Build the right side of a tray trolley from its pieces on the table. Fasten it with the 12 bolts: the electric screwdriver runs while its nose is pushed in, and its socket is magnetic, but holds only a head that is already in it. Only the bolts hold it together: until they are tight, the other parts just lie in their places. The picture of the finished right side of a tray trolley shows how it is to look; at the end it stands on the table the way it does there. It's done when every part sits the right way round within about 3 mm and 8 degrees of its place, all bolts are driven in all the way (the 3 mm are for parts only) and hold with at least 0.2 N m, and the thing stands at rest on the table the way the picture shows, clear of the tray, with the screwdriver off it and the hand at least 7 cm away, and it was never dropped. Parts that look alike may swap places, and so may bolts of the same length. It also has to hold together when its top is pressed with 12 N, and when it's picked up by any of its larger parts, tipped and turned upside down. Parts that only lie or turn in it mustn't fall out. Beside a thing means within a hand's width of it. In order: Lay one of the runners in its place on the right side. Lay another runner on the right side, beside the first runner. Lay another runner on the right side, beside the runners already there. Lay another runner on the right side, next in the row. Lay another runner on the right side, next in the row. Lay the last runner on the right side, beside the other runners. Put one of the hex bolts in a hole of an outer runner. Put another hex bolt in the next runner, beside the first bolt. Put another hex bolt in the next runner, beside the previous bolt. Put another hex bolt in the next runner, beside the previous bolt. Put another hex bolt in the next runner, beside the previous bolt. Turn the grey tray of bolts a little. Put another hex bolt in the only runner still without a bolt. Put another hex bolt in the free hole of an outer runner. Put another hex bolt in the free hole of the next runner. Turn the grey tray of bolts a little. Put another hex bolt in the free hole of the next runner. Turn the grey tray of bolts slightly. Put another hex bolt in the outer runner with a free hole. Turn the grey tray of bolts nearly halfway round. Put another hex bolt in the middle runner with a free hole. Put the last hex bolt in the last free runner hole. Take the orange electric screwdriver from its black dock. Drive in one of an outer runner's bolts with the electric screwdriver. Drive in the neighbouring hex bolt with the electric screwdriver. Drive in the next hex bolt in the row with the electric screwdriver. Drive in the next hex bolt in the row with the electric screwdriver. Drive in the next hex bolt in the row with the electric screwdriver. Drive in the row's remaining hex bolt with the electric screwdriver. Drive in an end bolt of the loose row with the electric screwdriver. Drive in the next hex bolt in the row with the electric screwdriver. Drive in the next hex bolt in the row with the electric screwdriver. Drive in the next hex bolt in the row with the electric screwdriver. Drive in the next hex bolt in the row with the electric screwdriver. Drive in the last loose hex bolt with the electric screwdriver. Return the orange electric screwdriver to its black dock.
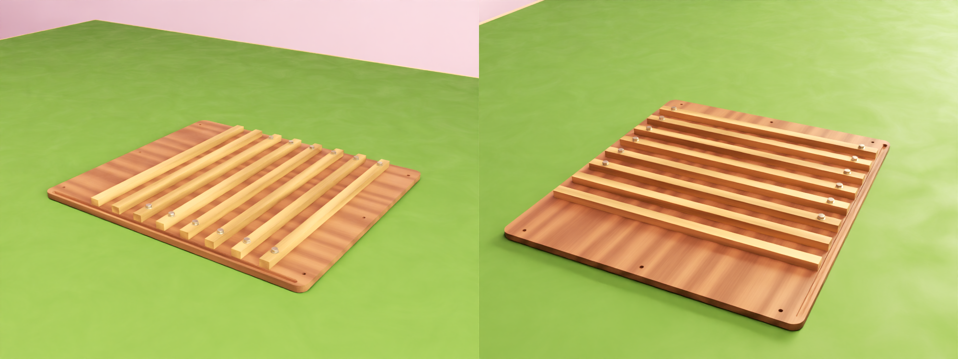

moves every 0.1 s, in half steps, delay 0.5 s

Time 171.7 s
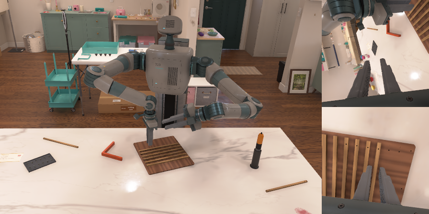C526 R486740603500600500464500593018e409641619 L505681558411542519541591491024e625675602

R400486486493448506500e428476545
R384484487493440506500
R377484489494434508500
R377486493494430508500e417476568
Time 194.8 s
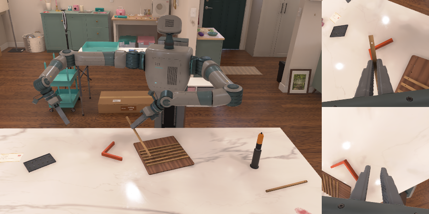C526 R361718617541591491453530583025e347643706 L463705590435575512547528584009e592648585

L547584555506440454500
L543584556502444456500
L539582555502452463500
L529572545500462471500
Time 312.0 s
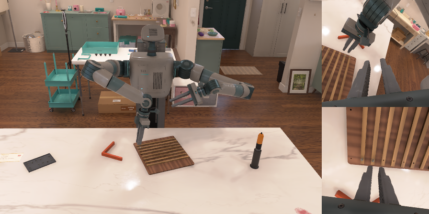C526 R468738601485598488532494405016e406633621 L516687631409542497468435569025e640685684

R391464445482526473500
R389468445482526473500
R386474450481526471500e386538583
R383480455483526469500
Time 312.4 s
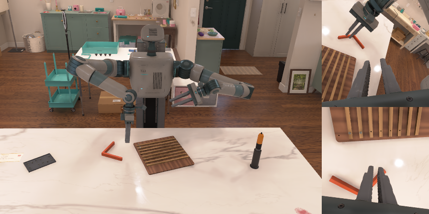C526 R452730590496598479516480403011e384630629 L516687631409542497467435569025e640685684

R382484461485526469500
R379488464485526469500e408554591
R376494469484526467500
R373500475486524466500
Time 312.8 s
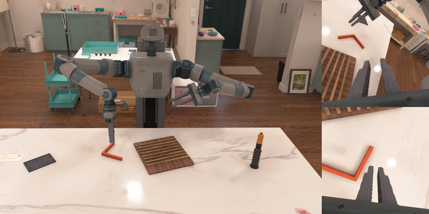C526 R432724580507594468495468405011e360633642 L516687631409542497467435569025e640685684

R375506481488524464500
R378508487490522463500e448554588
R381512492490522463500
R380516496490520463500
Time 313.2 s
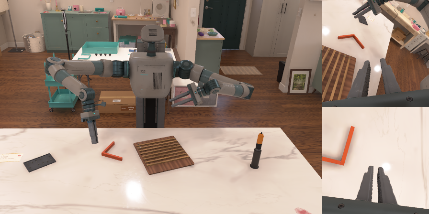C526 R410721572520588457473463411011e341642659 L516687631409542497467435569025e640685684

R380524505492520463500
R379530509494518463500
R380536513494518464500
R381538517494516464500
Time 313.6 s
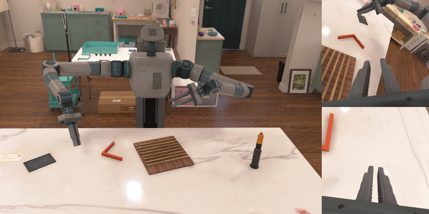C526 R387723568532579447452466419011e328653676 L516687631409542497467435569025e640685684

R386540522496514464500
R393538524496512466500
R403538526497512468500e500518502
R416540525496510472500
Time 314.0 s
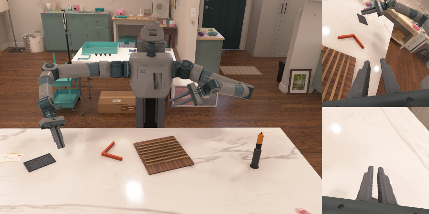C526 R365728569543567440436476427011e322663690 L516687631409542497467435569025e640686684

R435540521497508478500
R454538515498506484500
R476532510
R489524507499502496500
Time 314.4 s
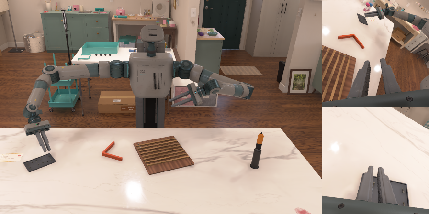C526 R344736572551556435426490433011e320669696 L516687631409542497467435569025e640686684

R499514504
R502506502
R502502502
hold
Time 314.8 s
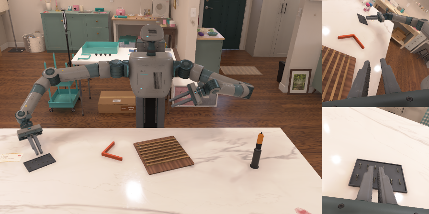C526 R333743576555547432422500437011e321672694 L516687631409542497467435569025e640685684

hold
hold
hold
R500496502
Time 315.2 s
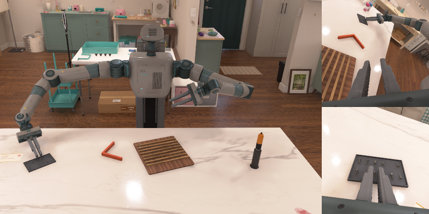C526 R332746576555547431422500437011e321674693 L516687631409542497467435569025e640685684

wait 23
R509496494
R517496484
R530498469498502500500
R536500459
R536502461
R531504466
R520508479
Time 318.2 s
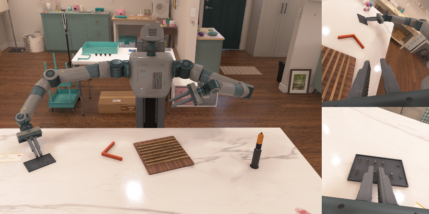C526 R332747576555547431422500437011e321674693 L516687631409542497467435569025e640685684

R513510487
R505510495
R504506499
hold
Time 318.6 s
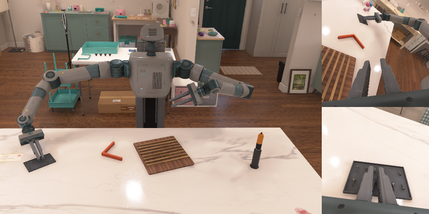C526 R338747569555546430422500438011e323675688 L516687631409542497467435569025e640685684

hold
hold
R500498502500502500489
hold
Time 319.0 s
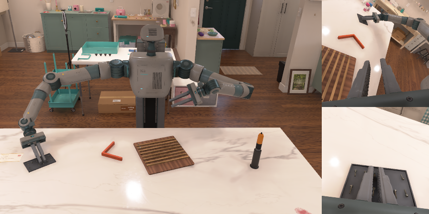C526 R340749566555546430421500438011e324677685 L516687631409542497467435569025e640685684

hold
hold
hold
hold
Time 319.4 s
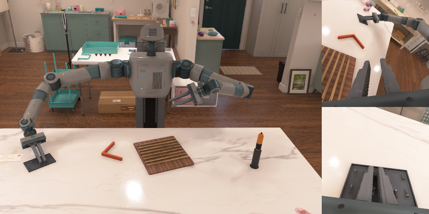C526 R340750566555546430421500438011e324677685 L516687631409542497467435569025e640685684

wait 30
R502494502
R504486501500498502500
R514474499501498504500
R525462494502496508500
R547450489501494514500
R566444485502492518500e499458494
R588442480503488524500
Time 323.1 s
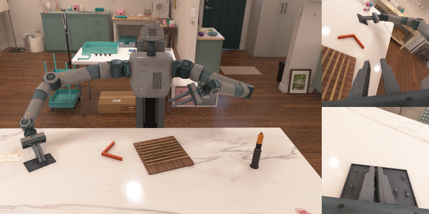C526 R340749566554546430421500439006e324677685 L516687631409542497467435569025e640685684

R602442479504484528500
R612446481505482532500
R615450484505482532500
R618452487505482532500e525448447
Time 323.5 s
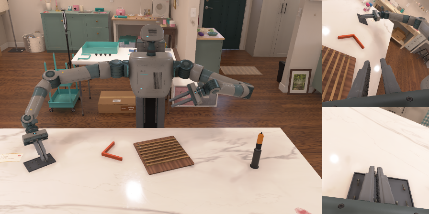C526 R346743565553550432423496437006e323674687 L516687631409542497467435569025e640685684

R617456492508480533500e528456444
R616460498508478533500
R617462502508476533500e540458431
R619472510509476533500
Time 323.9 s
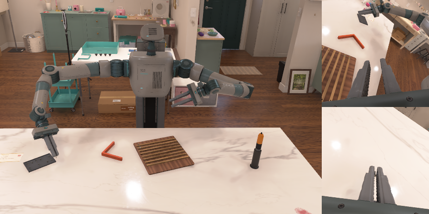C526 R364733561549561438431484429006e324664683 L516687631409542497467435569025e640684684

R622478515509474533500
R622482523511472532500
R624488531511472530500
R621494538513472530500
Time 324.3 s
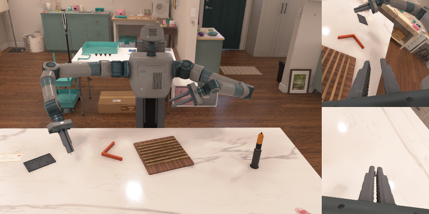C526 R386726559543573447445475421006e329655674 L516687631409542497467435569025e640685684

R620498542513470528500e585446421
R619504545514470527500
R617510547514468526500
R615516554516468525500
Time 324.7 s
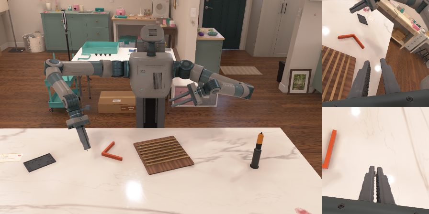C526 R408722562535584458465470411006e338646661 L516687631409542497467435569025e640685684

R612522559516468523500e608474432
R609528565515470521500
R606532570515470521500
R603538575517470519500
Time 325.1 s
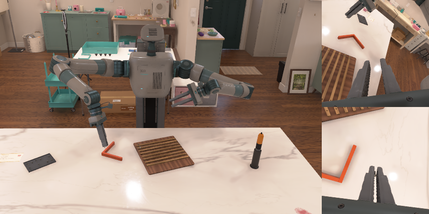C526 R430722569525592471487473404006e353636647 L516687631409542497467435569025e640685684

R600542578518470516500
R588544572516474515500e604512454
R574544563515478511500
R554542549510482510500
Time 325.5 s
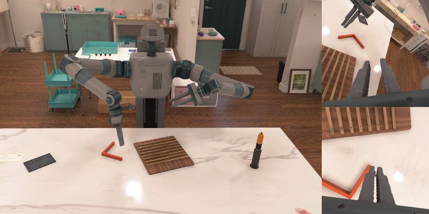C526 R451727580515598484510482402006e372631635 L516687631409542497467435569025e640685684

R539538536508486506500
R523532521505492503500
R510526510
R501520504
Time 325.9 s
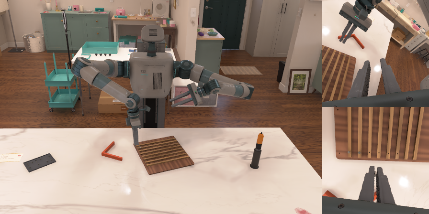C526 R469735593506600496528494404006e391631626 L516687631409542497467435569025e640685684

R498512500
R498506500
hold
hold
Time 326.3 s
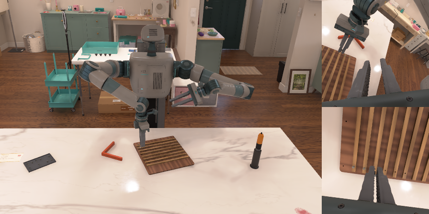C526 R476742599502600501536501407006e402635622 L516687631409542497467435569025e640685684

R498498502
hold
hold
hold
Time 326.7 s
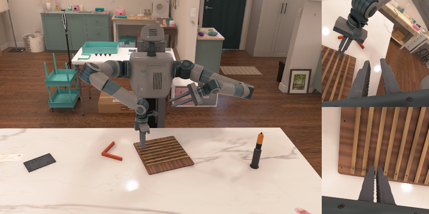C526 R476745599502600502536501407006e403637621 L516687631409542497467435569025e640685684

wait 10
R498500500
R496504501
R496506501
hold
R497504503
R497504503
R498506502
R498504502
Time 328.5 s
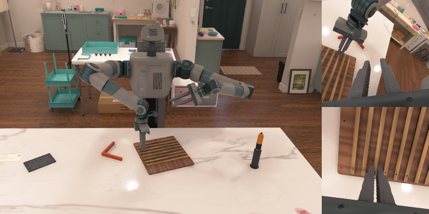C526 R476745599502600501536501407006e403637621 L516687631409542497467435569025e640685684

R498504500
R496502501498500500500
R498504500496500509500
R500502502490500521500
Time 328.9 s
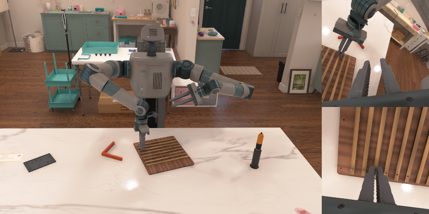C526 R476746599502600501536501407006e403638620 L516687631409542497467435569025e640685684

R502502502484500530500e593470495
R502504502483500533500
R502502502483500533500
R500502502485500532500e592496498
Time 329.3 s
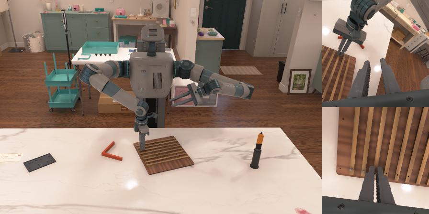C526 R475747599502600501536500407006e403638620 L516687631409542497467435569025e640685684

R500500502487500523500
hold
hold
hold
